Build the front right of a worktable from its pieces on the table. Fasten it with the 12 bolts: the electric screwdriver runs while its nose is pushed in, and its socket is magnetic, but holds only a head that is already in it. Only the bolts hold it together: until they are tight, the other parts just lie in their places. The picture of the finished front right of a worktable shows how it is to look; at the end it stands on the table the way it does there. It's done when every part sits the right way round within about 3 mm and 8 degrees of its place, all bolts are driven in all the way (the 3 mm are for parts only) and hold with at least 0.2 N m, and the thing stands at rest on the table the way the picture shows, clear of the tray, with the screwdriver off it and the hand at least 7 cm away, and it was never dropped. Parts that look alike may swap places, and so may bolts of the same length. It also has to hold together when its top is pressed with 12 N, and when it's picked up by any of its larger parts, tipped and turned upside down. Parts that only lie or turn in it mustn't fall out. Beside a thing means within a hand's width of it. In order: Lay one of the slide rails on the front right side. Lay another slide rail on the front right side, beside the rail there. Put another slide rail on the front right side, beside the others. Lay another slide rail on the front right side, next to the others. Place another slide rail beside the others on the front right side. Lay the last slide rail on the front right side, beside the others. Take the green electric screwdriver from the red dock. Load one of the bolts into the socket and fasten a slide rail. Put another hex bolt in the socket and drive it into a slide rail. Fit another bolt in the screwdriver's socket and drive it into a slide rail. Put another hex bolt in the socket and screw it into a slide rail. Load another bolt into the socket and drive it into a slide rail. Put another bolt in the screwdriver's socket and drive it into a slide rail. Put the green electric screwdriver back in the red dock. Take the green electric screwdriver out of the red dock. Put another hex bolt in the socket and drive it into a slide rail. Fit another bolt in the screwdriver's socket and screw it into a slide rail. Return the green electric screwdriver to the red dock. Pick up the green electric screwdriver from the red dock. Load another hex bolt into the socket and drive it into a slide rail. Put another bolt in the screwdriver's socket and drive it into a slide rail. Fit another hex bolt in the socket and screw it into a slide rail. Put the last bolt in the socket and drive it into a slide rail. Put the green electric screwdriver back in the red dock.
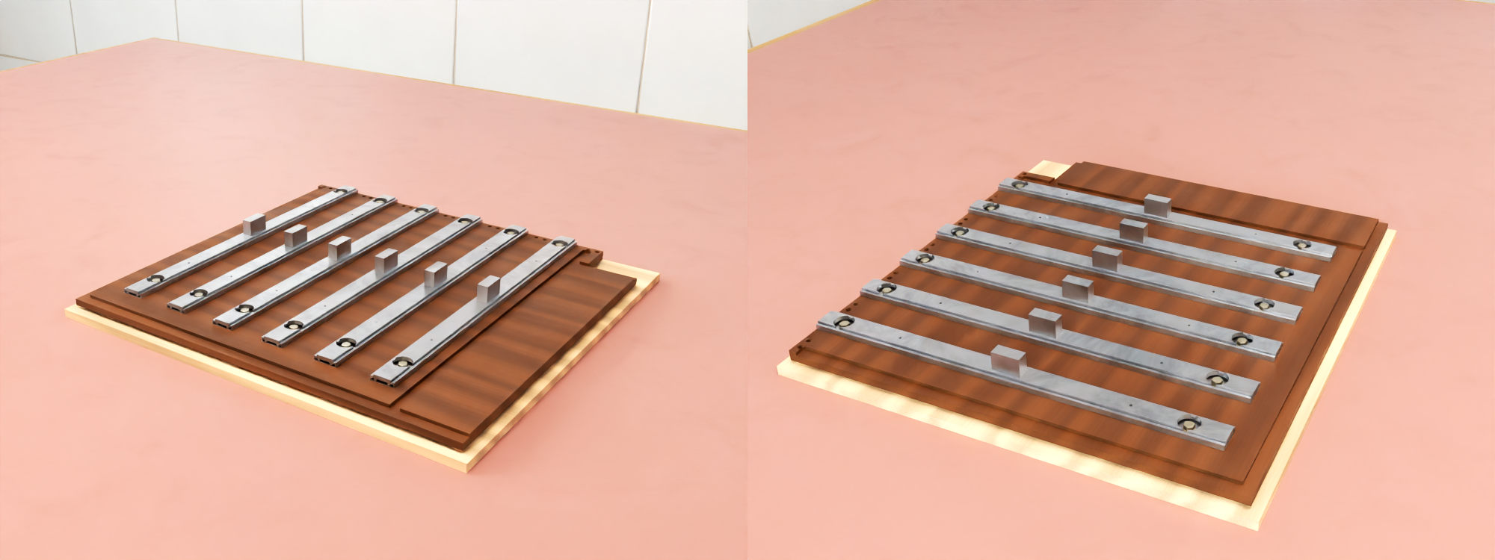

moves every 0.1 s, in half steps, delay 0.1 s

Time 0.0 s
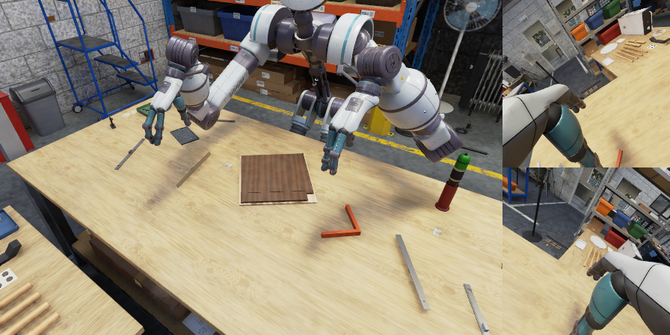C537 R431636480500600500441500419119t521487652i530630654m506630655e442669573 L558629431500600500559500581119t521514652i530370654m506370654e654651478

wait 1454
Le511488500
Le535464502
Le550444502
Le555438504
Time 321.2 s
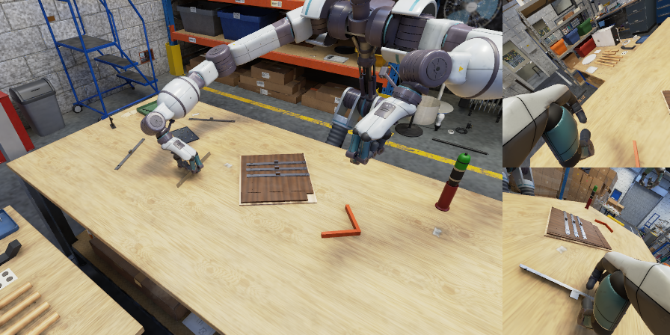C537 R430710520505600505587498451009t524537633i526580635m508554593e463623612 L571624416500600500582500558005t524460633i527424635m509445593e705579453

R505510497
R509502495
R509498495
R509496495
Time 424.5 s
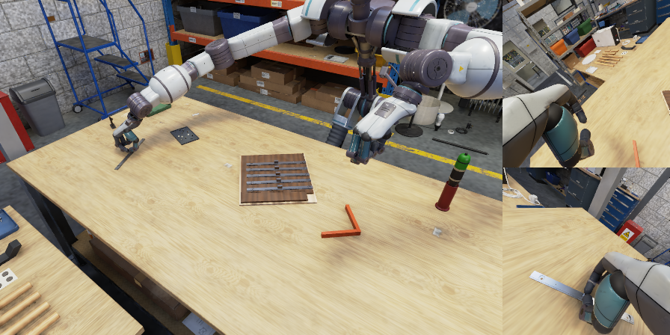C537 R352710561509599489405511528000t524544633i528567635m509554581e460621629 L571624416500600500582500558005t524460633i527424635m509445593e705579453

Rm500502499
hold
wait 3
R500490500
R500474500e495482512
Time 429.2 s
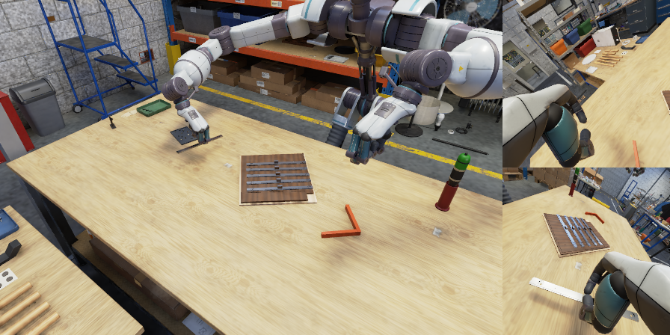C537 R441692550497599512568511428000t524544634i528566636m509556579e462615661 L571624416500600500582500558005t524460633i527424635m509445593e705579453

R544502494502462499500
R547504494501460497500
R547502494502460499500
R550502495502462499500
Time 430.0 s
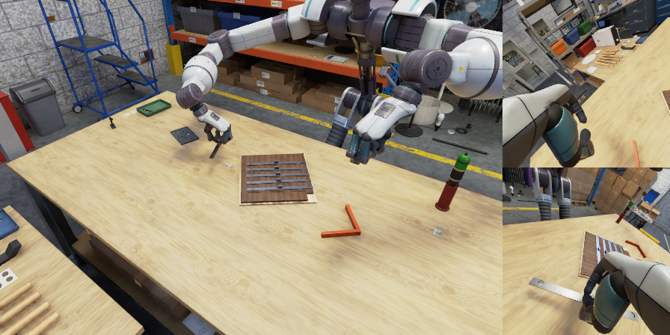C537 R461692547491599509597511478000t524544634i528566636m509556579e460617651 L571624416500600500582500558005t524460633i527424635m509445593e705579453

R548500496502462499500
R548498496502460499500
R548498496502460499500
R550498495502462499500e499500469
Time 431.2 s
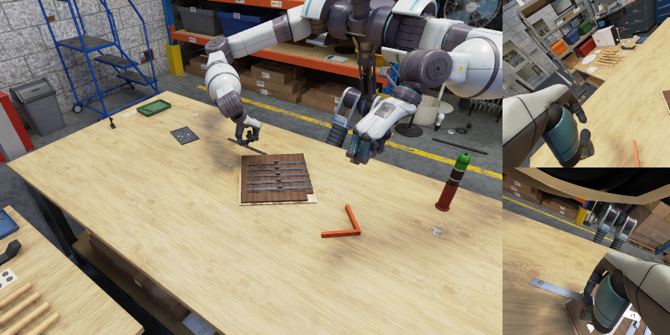C537 R492692544487599498579511560000t524544634i528566636m509556579e460620632 L571624416500600500582500558005t524460633i527424635m509445593e705578453

R549502493502460499500
R548500492500462500500e501496456
R547500494501462502500e496474452
R547500494500462500500e495468450
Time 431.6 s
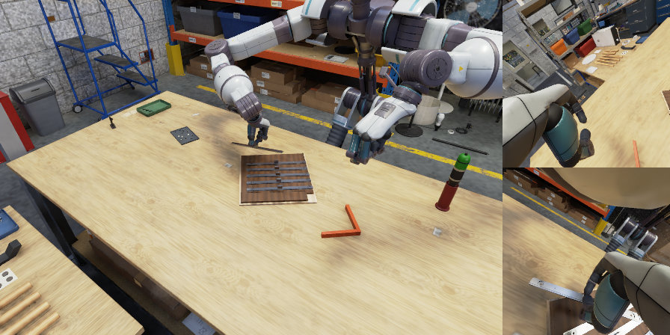C537 R502693543488599495558511581000t524544634i528566636m509556579e460621624 L571624416500600500582500558005t524460633i527424635m509445593e705579453

R545498495500462500500e496462447
R546498500502460499500e500472450
R545494495502460499500e503470448
R545498495502462499500e505466442
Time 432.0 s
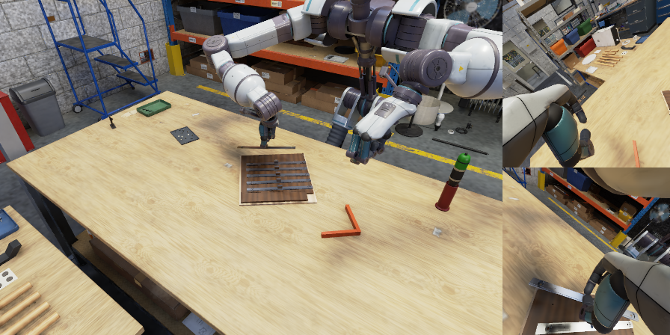C537 R512692542490599492531511594000t524544633i528566636m509556579e460614613 L571624416500600500582500558005t524460633i527424635m509445593e705579453

R541506496500466500500
R537520497500468500500
R527532499500478500500
R513536499
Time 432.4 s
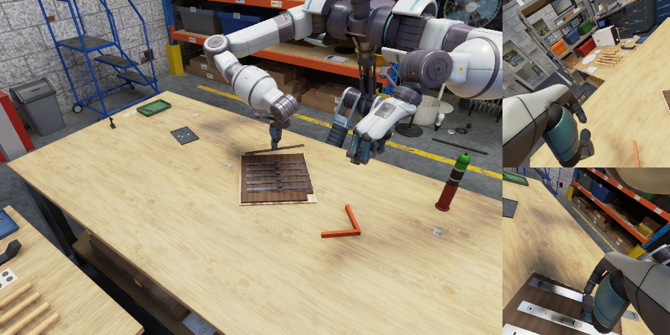C537 R521695541492599489507511599000t524544633i528566636m509556579e461611603 L571624416500600500582500558005t524460633i527424635m509445593e705579453

R503530501e503510494
hold
hold
hold
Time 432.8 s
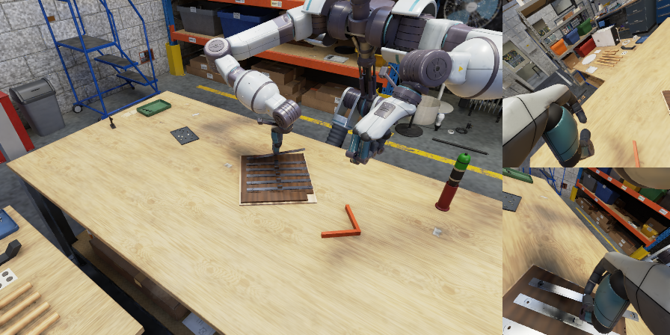C537 R522700541492599489505511599000t524544633i528566636m509556579e462614601 L571624416500600500582500558005t524460633i527424635m509445593e705579453

hold
hold
R500500500
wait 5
Ri501493495
hold
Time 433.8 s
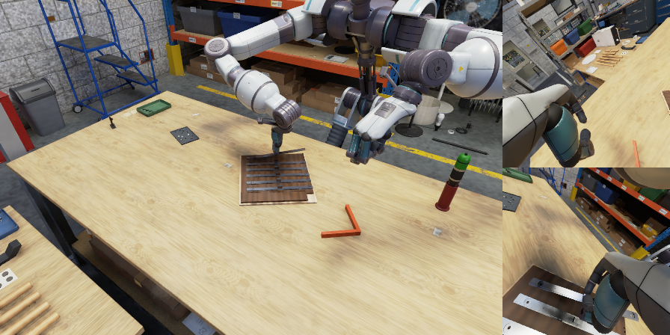C537 R522700541492599489506511599000t524544633i528566636m509556579e462614601 L571624416500600500582500558005t524460633i527424635m509445593e705579453

hold
hold
hold
hold
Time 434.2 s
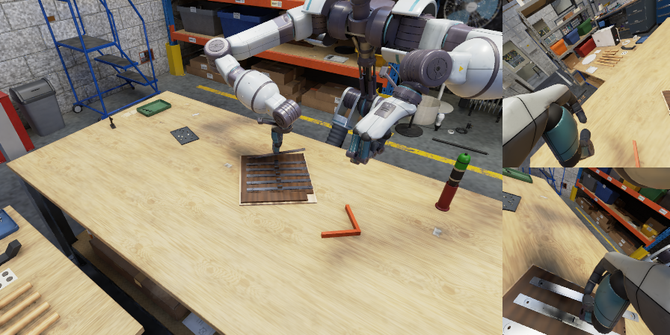C537 R522700541492599489506511599000t524544634i528566636m509556579e462614601 L571624416500600500582500558005t524460633i527424635m509445593e705579453

hold
hold
hold
hold
hold
hold
hold
hold
hold
hold
hold
hold
hold
hold
Ri501493496
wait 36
R500504500
R498512501500502500500
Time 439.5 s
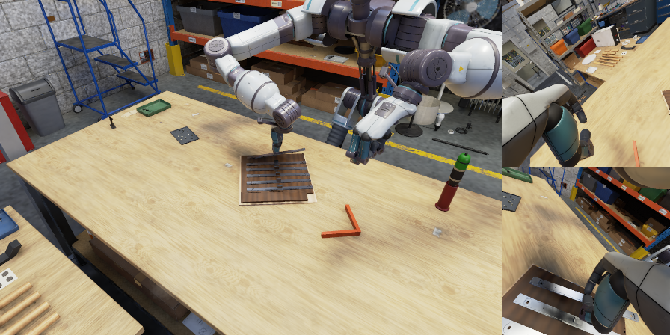C537 R522700541492599489506511599000t524544634i528566636m509556579e462614601 L571624416500600500582500558005t524460633i527424635m509445593e705579453

R499520503500504500500
R499522503
R501518502500502500500
R502514499
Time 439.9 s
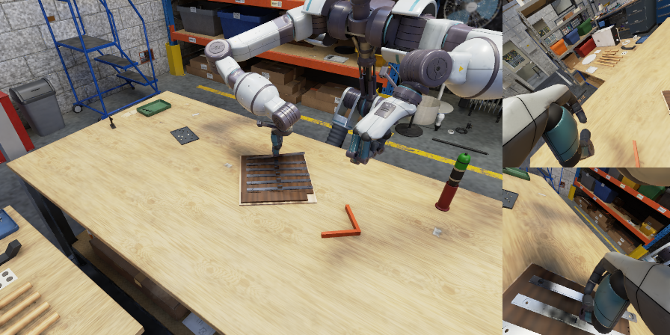C537 R522704541492599489507511599000t524544634i528566636m509556579e463616601 L571624416500600500582500558005t524460633i527424635m509445593e705579453

R502510499
R500506500
hold
hold
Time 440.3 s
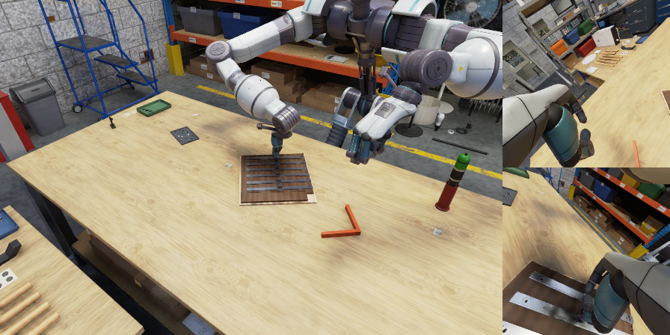C537 R522706541492599490508511599000t524544633i528566635m509556579e463617601 L571624416500600500582500558005t524460633i527424635m509445593e705579453

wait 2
Rt501507497i501494497
Rt500503499i500497499
Rt500499500i500501500
hold
Rt500499500
Rt500498500i500502500
Rt500497500i500503500
Rt500494500i499507500m500499502
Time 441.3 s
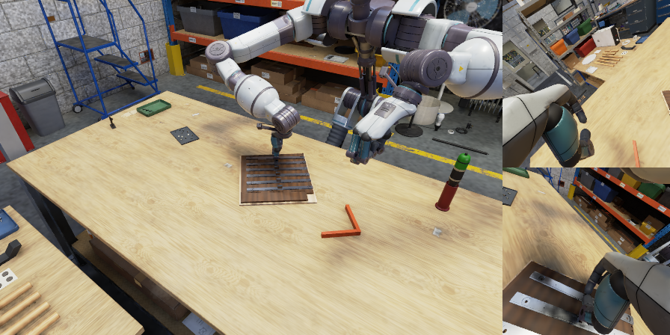C537 R522706541492599490508511599000t524543633i528567635m509556579e463617601 L571624416500600500582500558005t524460633i527424635m509445593e705579453

Ri499508500m500499507
Rt500498500i499507500
Rt500501500m500500507
Rt500502500m499500507
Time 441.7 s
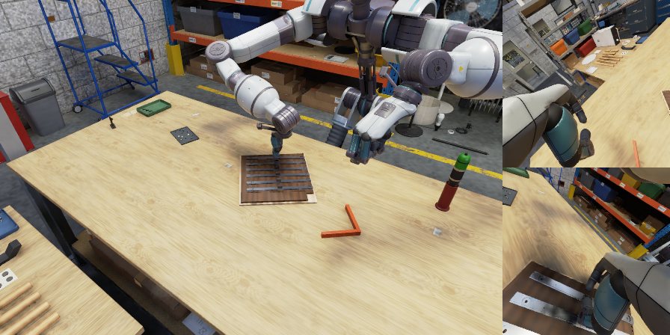C537 R522706541492599490508511599007t524538633i527576635m509555585e463617601 L571624416500600500582500558005t524460633i527424635m509445593e705579453

Rm499499506
hold
Rm500500502
hold
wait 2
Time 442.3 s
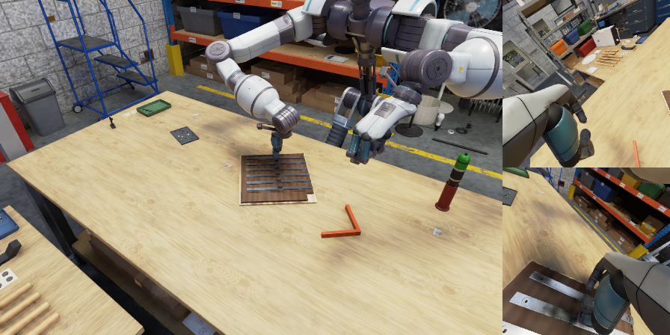C537 R522706541492599489508511599005t524540633i527577635m508555593e463617601 L571624416500600500582500558005t524460633i527424635m509445593e705579453

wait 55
R502502499
hold
hold
hold
hold
hold
hold
Rt500501500i500499500
Rt500505500i500496500
Ri500495500
Rt500504500i500495500
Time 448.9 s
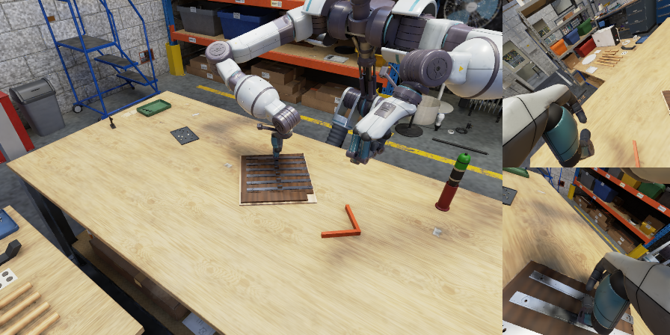C537 R522706541492599490508511599003t524541633i527575635m508555593e463617601 L571624416500600500582500558005t524460633i527424635m509445593e705579453

Rt500498500i500495500
Ri500495500
Ri500495500
Rt500501500i500499500
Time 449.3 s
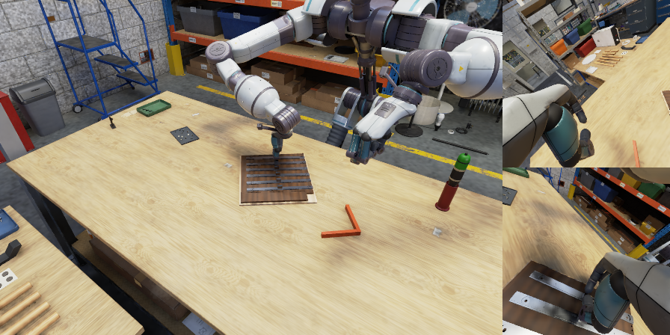C537 R522706541492599490508511599000t524543633i527569635m508555593e463617601 L571624416500600500582500558005t524460633i527424635m509445593e705579453

Rt501505499i501498499m500500499
Rt501508497i501496497m500499496
Rt501508497i501495497
Rm500500496
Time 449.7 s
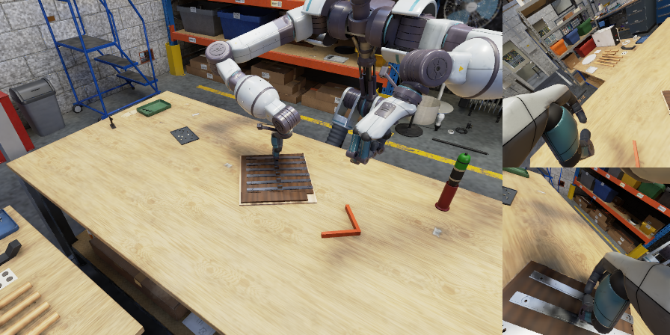C537 R522706541492599489508511599000t524544633i528567635m508555591e463617601 L571624416500600500582500558005t524460633i527424635m509445593e705579453

Rt501507497i501494497m500500496
Rm500500496
Rm500500496
Rm500500496
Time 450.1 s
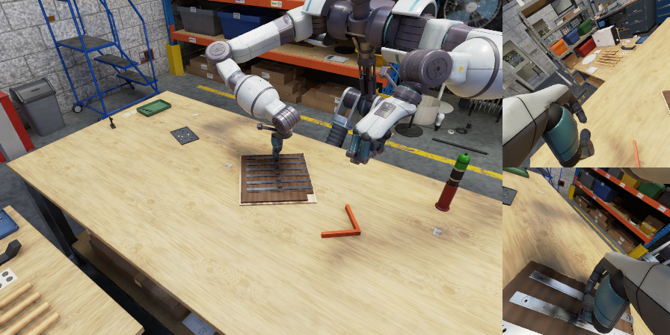C537 R522706541492599489508511599000t524545633i528567635m508554586e463617601 L571624416500600500582500558005t524460633i527424635m509445593e705579453

Rm500500496
Rm500500496
Rm500501497
R500500500
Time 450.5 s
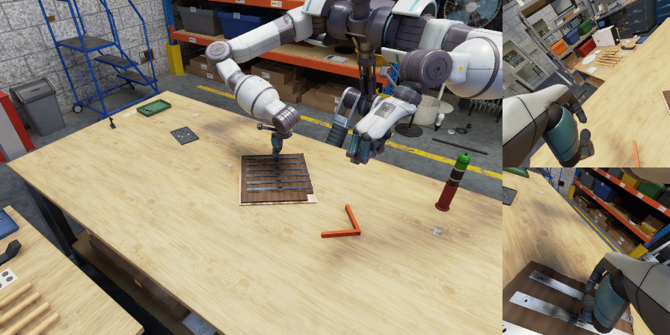C537 R522706541492599489508511599000t524545633i528567635m508554581e463617601 L571624416500600500582500558005t524460633i527424635m509445593e705579453

R498496501m500501499
R497490504500498500500
R499486503500496500500
R499486503500496500500
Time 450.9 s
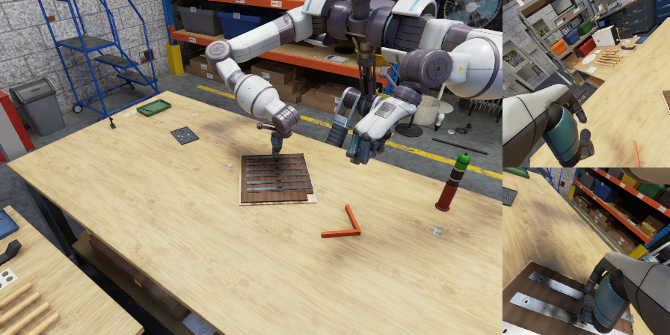C537 R522705541492599489507511599000t524545633i528567635m508555579e463617601 L571624416500600500582500558005t524460633i527424635m509445593e705579453

R501490502
hold
hold
hold
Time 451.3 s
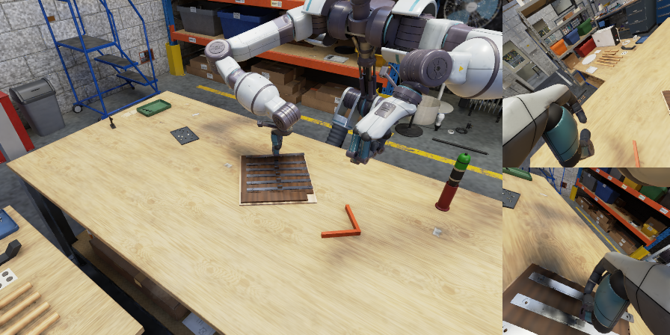C537 R522704542492599489506511599000t524545633i528567635m508555579e463616601 L571624416500600500582500558005t524460633i527424635m509445593e705579453

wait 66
R499504498
R501510497500502500500
R501514497
R499514498500502500500
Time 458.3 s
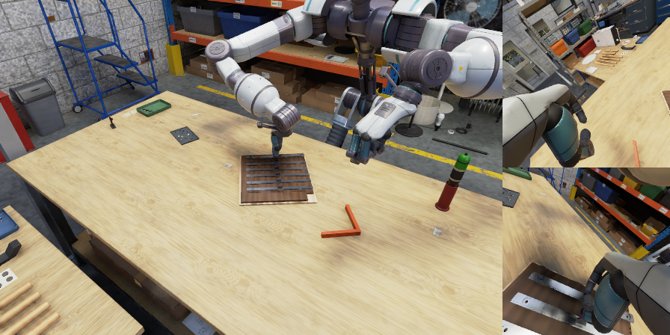C537 R522705541492599489506511599000t524545633i528567635m508555579e463616601 L571624416500600500582500558005t524460633i527424635m509445593e705579453

R500508500
hold
Rt501508497i501494497
hold
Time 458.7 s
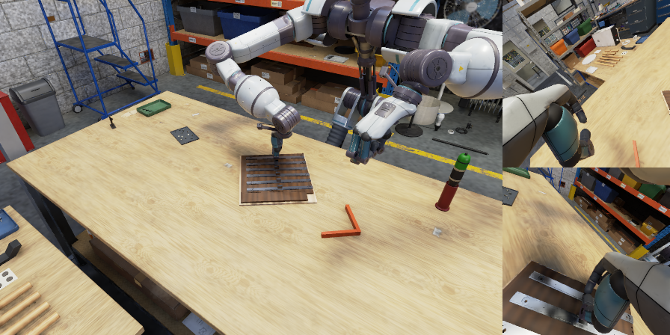C537 R522706541492599490507511599000t524545633i528566635m509556579e463617601 L571624416500600500582500558005t524460633i527424635m509445593e705579453

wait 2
Rt501504498i501496498
Rt500501500i500499500
Rt500499500i500501500
hold
Rt500498500i500502500
Rt500498500
Rt500495500i499504500
Rt500493500i499508500m500499506
Rt500496500m500500507
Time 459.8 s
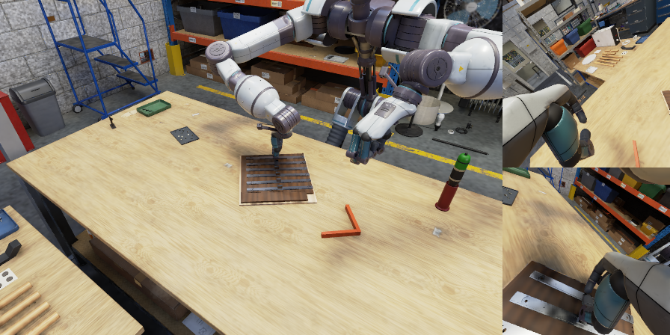C537 R522706541492599489507511599000t524543633i528569635m508556579e463617601 L571624416500600500582500558005t524460633i527424635m509445593e705579453

Rt500499500m500500507
Rt500502500m500500507
Rm500499506
Rm500499505
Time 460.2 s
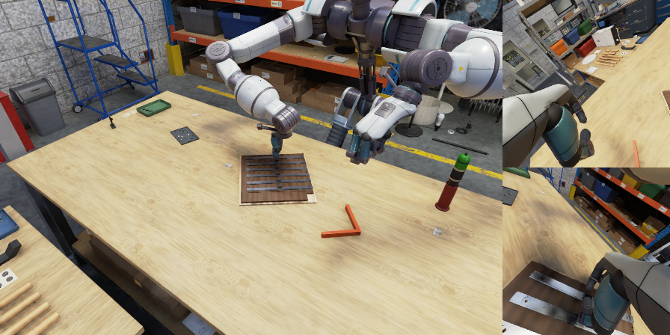C537 R522706541492599489507511599006t524539633i527576635m508555587e463617601 L571624416500600500582500558005t524460633i527424635m509445593e705579453

Rm500500503
hold
hold
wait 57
R500490500
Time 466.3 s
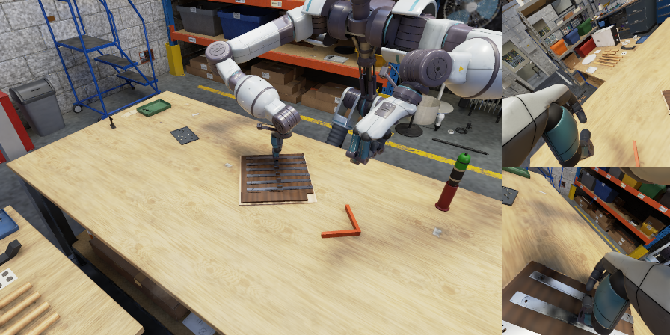C537 R522706541492599489507511599004t524540633i527576635m508554593e463617601 L571624416500600500582500558005t524460633i527424635m509445593e705579453

R499472503
R497450502497506502500
R493434499493516504500e486462519
R481436495490528506500
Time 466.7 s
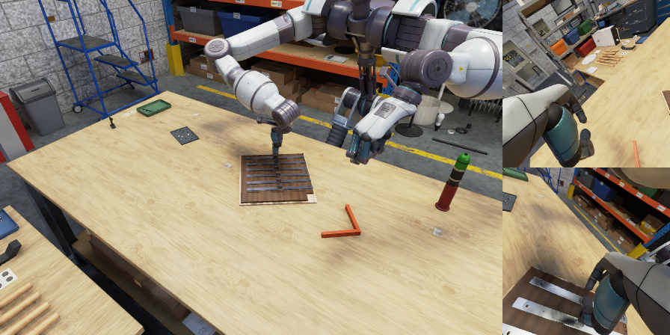C537 R521699541491599488510513599004t524540633i527576635m508554593e462615602 L571624416500600500582500558005t524460633i527424635m509445593e705579453

R472452490486540508500
R468466488483546510500
R465466487483548511500
R465466490483548511500
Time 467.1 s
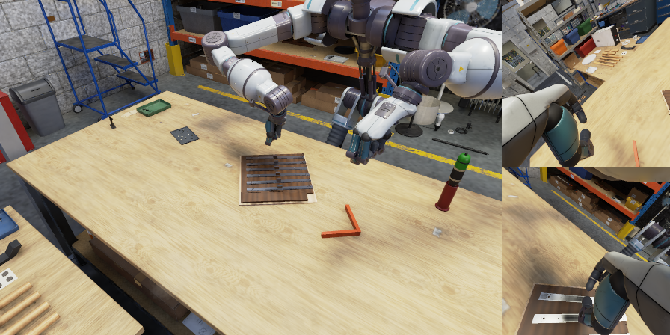C537 R515688539479596482537525589004t524540633i527576635m508554593e459609610 L571624416500600500582500558005t524460633i527424635m509445593e705579453

R463468491483548510500e488480544
R461468492483550507500
R461468492485550506500
R459468493485550506500
